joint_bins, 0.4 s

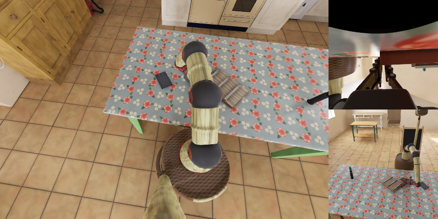R joints 15 55 28 63 -37 101 -20, 438 -276 794, -88 -38 -28, 40 -92 0, 6. Torso joints 155. Base. Camera 36 170 1623, 38 -13 -92, -31 -95 0

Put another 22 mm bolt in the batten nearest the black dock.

128 124 128 131 128 129 127 0 128 128 128 128
